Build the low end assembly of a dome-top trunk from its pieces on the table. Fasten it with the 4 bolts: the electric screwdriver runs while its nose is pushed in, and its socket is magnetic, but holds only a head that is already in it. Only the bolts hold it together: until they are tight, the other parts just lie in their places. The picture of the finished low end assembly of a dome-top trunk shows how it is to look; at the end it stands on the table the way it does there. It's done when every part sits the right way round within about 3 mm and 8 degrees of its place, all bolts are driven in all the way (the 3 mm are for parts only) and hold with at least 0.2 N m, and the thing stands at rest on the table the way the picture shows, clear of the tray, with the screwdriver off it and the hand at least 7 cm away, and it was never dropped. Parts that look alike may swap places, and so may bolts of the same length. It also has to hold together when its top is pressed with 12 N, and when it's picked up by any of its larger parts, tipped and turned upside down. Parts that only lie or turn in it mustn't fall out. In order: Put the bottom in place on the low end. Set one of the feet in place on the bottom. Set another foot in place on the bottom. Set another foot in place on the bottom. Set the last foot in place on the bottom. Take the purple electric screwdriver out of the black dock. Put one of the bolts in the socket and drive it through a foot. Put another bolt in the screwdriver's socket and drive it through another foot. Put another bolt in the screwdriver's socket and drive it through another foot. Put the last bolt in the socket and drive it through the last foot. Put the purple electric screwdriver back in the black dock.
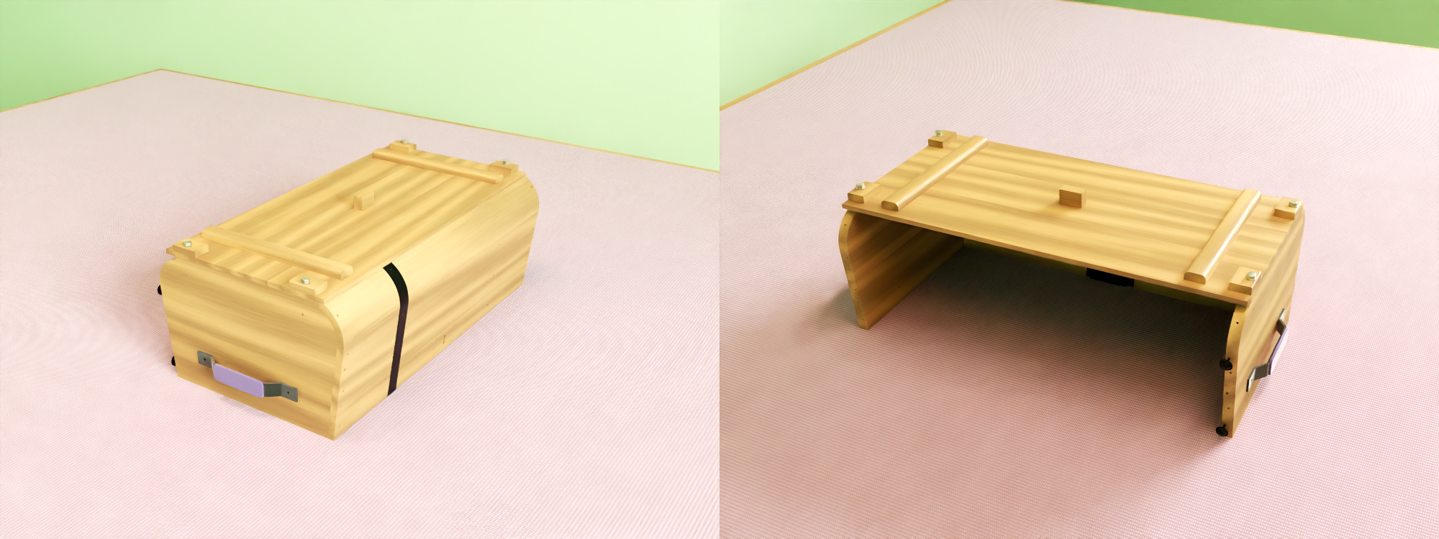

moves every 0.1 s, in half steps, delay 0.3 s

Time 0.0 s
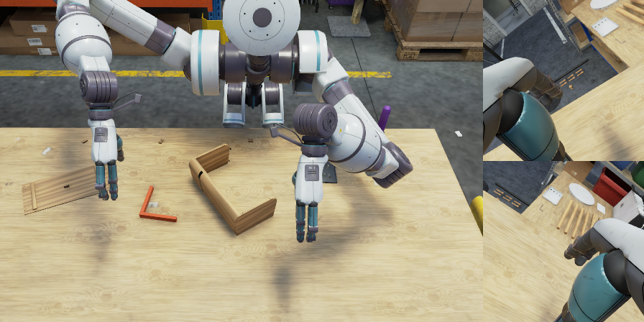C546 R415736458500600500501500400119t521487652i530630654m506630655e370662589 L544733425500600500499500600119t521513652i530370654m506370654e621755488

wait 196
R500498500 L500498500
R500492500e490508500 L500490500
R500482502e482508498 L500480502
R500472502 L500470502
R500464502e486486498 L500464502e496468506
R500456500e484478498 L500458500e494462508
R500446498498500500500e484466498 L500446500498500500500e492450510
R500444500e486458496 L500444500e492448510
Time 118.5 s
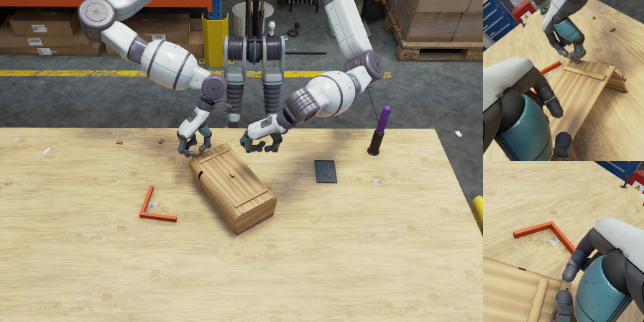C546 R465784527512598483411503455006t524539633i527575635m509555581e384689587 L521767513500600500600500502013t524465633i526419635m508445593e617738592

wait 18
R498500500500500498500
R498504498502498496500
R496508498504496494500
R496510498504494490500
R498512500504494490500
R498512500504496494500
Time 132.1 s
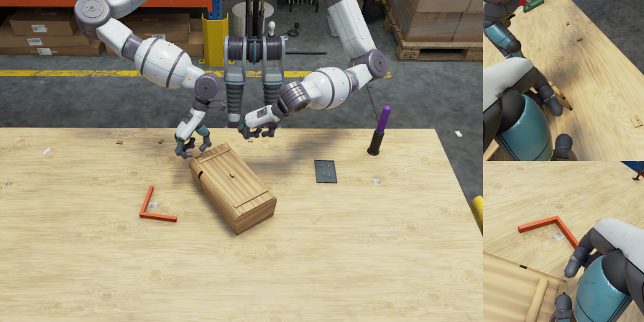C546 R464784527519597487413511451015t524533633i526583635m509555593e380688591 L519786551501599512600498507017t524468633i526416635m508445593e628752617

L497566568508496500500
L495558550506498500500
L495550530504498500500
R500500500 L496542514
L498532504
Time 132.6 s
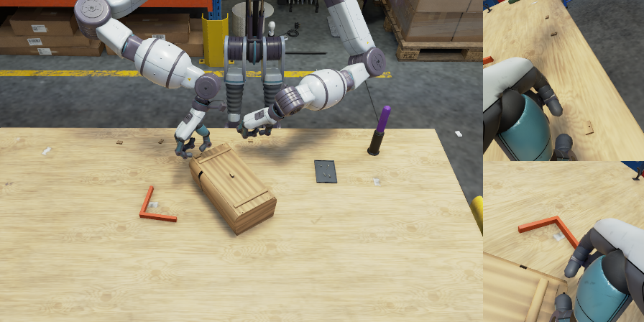C546 R464784527519597487413511451015t524533633i526583635m509555593e380688591 L518804571501598520599497510017t524468633i526416635m508445593e630758630

L500516500
hold
hold
hold
hold
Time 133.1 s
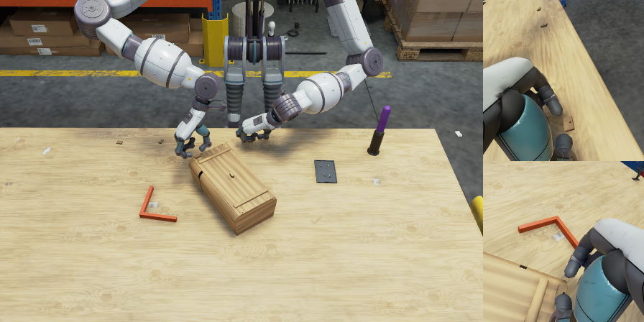C546 R464784527519597487413511451015t524533633i526583635m509555593e380688591 L517812574501598521599497511017t524468633i526416635m508445593e629759633

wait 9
L492504504
L484510510
L482516512
L488516508
L492516504
L496518502
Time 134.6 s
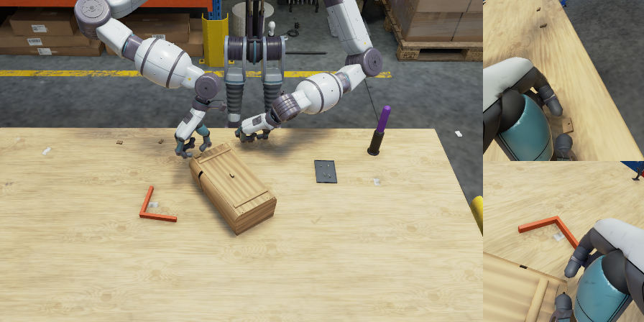C546 R464784527519597487413511451015t524533633i526583635m509555593e380688591 L515813575501598521599497511017t524468633i526416635m508445593e628760633

hold
L500506500
hold
hold
Li499499501
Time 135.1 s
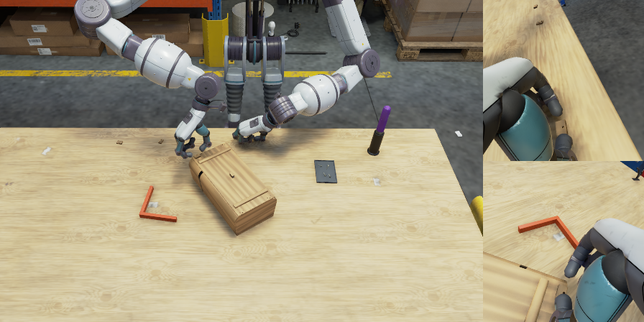C546 R464784527519597487413511451015t524533633i526583635m509555593e380688591 L513817576501598521599497511017t524468633i526416635m508445593e627761634

hold
L502502500
Lt500499500i500500501
L500502500500500500500t500495500i500504501
hold
Li500505500
Li501505500
Lt500501500i501505500
Lt500502499i500500499m500500499
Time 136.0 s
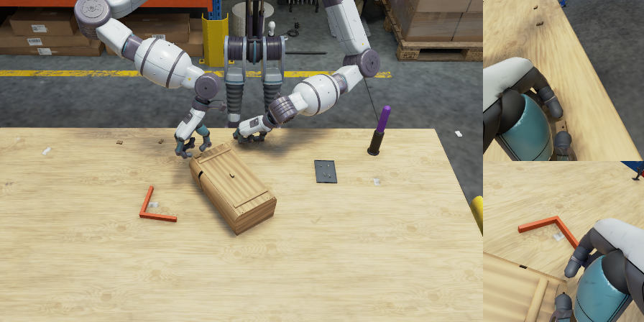C546 R464784527519597487413511451015t524533633i526583635m509555593e380688591 L513817576500598521599497510010t524463633i526420635m508445593e627761634

Lt500500499i500500499m500501496
Lt500497499i500503499
Li500503500m500500496
Lm500500496
Lt500497500i500502500m500500496
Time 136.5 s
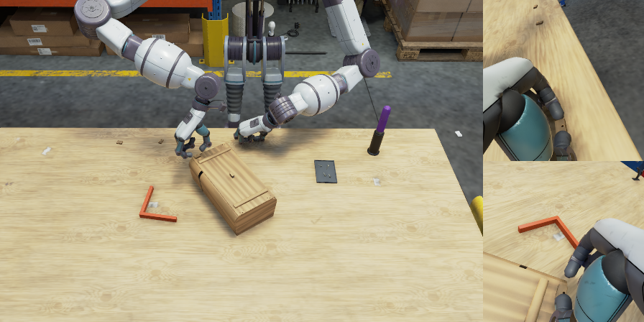C546 R464784527519597487413511451015t524533633i526583635m509555593e380688591 L513817576501598521599497511007t524462632i527424634m508446590e627761634

Lm500500496
Li500503499m500500496
Lm500500496
Lm500499497
hold
